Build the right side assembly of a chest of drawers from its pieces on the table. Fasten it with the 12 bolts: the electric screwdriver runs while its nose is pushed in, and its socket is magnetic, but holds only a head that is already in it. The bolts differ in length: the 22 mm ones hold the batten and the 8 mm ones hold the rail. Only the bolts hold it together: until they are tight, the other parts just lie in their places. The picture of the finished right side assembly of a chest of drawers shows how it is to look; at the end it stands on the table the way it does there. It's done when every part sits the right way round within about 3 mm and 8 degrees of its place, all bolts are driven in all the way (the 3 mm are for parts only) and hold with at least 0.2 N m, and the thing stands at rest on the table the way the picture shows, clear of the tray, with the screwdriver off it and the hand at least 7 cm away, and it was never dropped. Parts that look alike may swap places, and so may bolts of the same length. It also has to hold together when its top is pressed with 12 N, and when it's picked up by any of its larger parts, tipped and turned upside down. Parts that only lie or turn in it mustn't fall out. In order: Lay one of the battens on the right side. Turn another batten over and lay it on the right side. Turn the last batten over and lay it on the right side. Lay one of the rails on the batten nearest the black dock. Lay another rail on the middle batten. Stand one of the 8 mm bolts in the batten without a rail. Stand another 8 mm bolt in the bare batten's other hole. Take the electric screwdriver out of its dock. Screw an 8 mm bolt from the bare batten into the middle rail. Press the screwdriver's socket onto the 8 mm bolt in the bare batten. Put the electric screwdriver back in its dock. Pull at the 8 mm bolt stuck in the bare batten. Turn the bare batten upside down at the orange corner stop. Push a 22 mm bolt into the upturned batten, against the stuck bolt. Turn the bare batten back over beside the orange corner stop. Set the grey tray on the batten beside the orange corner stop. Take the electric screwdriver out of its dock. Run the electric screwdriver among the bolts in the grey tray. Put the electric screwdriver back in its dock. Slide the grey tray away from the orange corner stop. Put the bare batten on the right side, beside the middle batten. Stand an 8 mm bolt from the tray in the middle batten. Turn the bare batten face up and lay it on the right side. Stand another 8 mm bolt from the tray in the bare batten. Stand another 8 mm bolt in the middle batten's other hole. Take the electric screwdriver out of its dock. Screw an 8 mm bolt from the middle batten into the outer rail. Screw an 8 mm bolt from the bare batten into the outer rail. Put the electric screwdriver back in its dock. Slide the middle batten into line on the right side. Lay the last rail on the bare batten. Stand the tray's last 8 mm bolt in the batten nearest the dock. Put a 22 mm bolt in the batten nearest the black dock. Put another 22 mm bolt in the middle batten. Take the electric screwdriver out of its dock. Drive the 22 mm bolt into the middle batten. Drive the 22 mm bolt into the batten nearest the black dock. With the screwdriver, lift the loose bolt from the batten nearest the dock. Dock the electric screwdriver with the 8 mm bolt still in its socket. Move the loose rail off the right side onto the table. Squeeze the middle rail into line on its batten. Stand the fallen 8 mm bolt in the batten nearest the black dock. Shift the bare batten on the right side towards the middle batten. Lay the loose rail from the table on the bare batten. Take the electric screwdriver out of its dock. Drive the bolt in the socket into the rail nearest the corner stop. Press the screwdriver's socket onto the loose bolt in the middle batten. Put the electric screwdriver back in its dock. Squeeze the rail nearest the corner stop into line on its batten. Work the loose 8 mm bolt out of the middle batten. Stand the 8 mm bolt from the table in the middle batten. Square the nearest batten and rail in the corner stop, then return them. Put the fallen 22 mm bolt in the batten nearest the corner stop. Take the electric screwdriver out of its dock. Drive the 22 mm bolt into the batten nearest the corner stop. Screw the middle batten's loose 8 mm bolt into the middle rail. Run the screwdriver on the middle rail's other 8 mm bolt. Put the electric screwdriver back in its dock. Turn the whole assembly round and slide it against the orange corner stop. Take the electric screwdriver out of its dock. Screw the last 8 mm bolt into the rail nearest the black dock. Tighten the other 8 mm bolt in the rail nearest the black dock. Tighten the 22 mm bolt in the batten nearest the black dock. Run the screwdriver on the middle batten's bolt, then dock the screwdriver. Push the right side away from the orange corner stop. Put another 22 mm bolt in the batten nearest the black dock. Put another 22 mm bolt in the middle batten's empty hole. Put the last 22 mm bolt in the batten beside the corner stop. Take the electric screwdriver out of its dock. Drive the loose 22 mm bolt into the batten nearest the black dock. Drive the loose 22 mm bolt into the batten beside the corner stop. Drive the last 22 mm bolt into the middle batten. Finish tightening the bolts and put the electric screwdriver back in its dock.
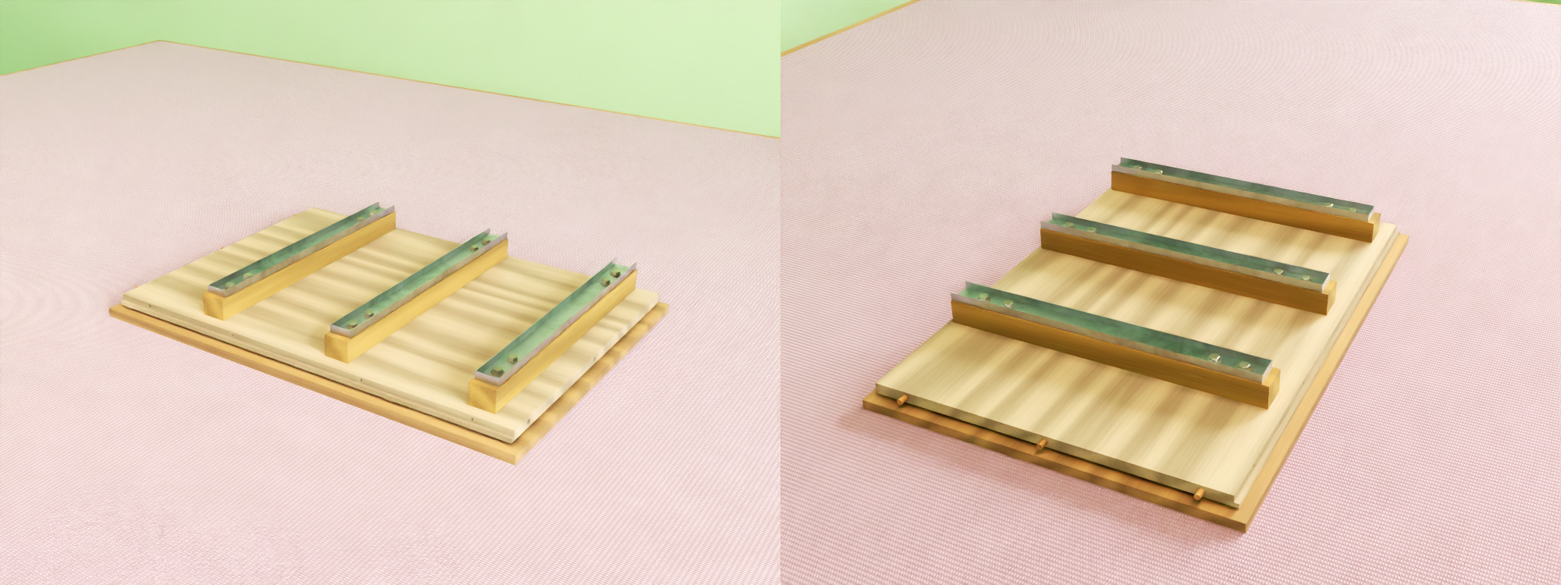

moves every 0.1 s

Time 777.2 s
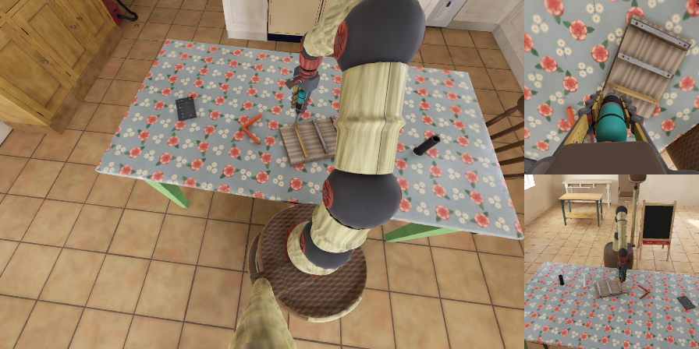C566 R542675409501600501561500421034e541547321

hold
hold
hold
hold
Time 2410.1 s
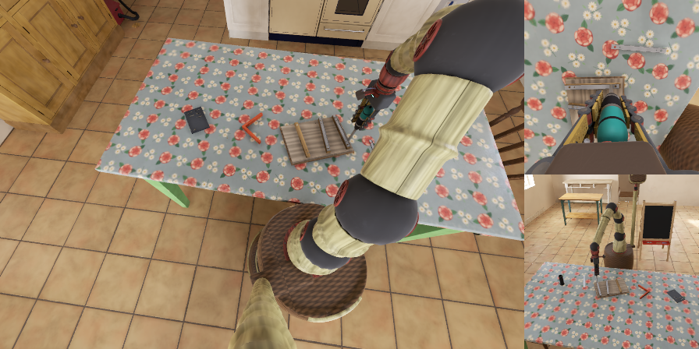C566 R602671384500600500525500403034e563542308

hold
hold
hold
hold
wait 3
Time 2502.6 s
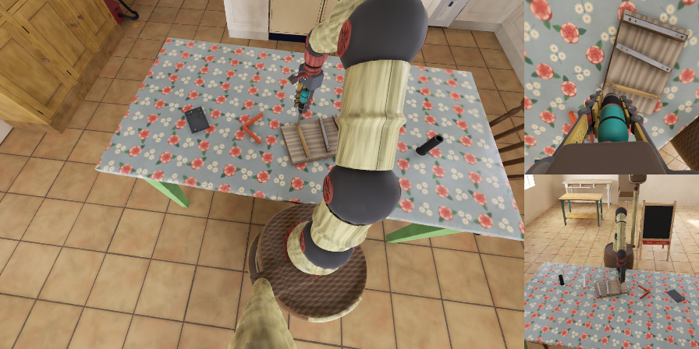C566 R545674409499600497552498414034e543547323

hold
hold
hold
hold
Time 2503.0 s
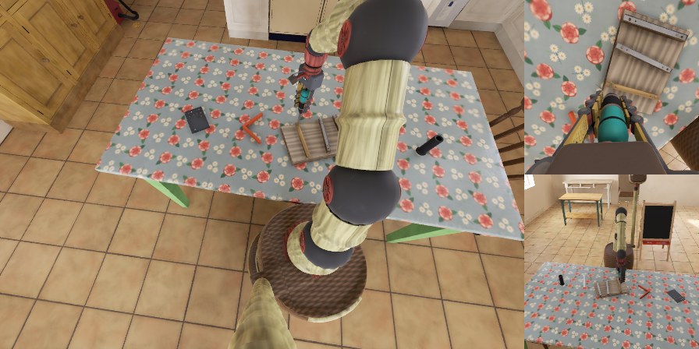C566 R545674409499600497552498414034e543547323

hold
hold
hold
hold
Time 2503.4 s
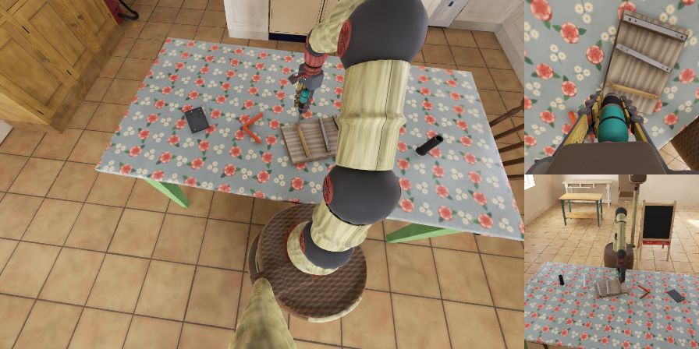C566 R545674409499600497552498414034e543547323

hold
hold
hold
hold
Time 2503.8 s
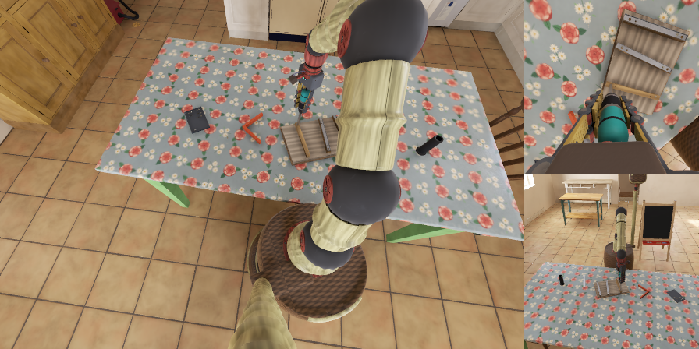C566 R545674409499600497552498414034e543547323

hold
hold
hold
hold
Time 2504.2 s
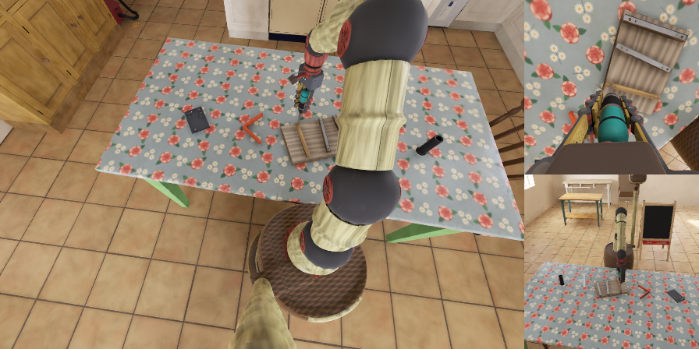C566 R545674409499600497552498414034e543547323

hold
hold
hold
hold
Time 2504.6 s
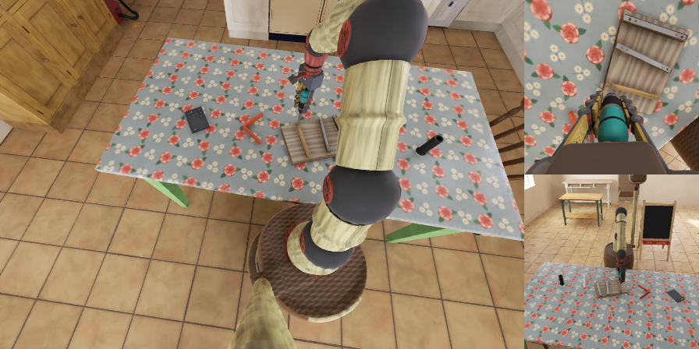C566 R545674409499600497552498414034e543547323

hold
hold
hold
hold
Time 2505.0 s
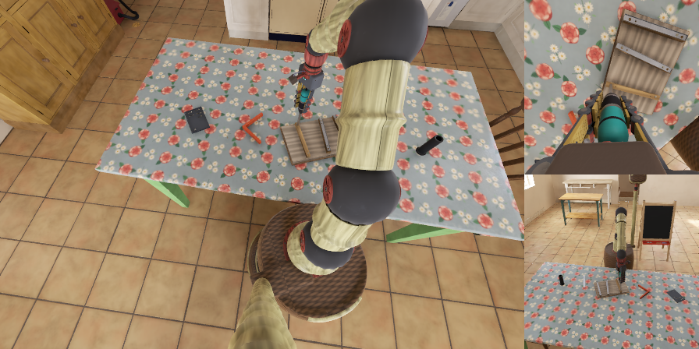C566 R545674409499600497552498414034e543547323

hold
hold
hold
hold
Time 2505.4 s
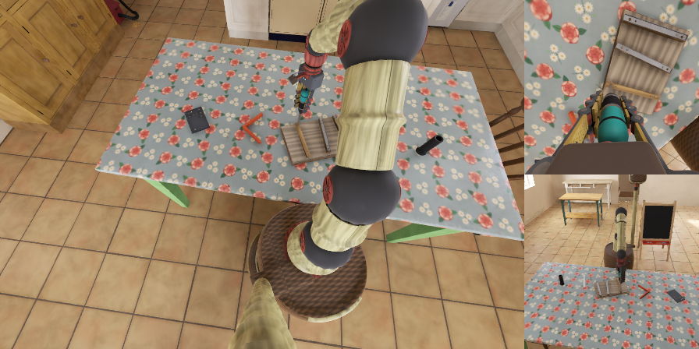C566 R545674409499600497552498414034e543547323

hold
hold
hold
hold
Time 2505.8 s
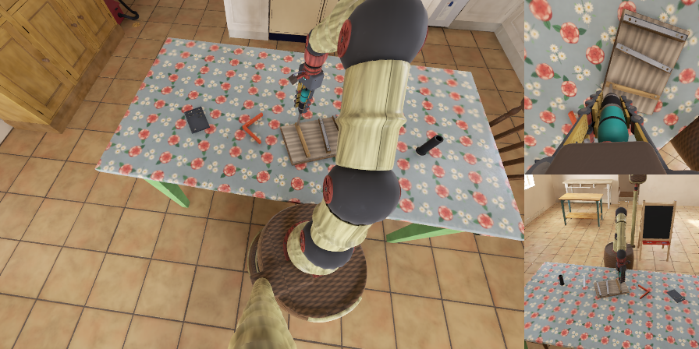C566 R545674409499600497552498414034e543547323

hold
hold
hold
R500498498
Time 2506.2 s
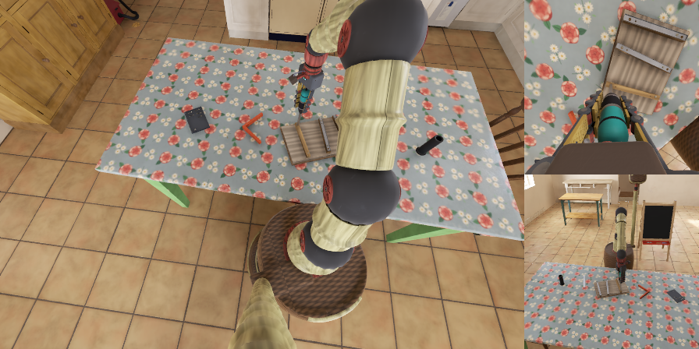C566 R545674409499600497552498414034e543547323

R500497498
R500495498
R499493499
R499492499
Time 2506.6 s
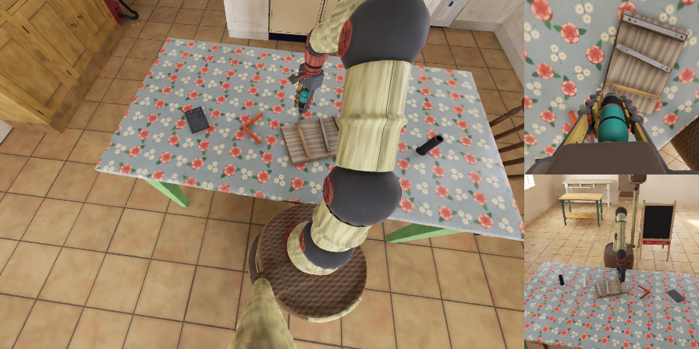C566 R545673409499600497552499414034e543547322

R500492499
R500493499
R500493500
R500494500
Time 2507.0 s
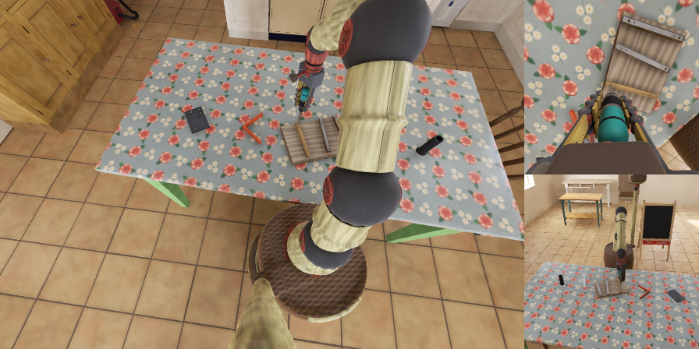C566 R545672409499600497552498414034e543546322

R501493499
R506492499
R513491500
R522492502
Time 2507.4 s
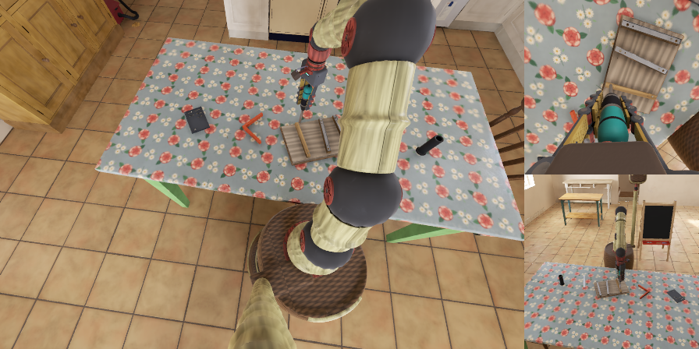C566 R546670409499600497552498414034e544546321

R529493504
R535495504
R539497504
R541498504
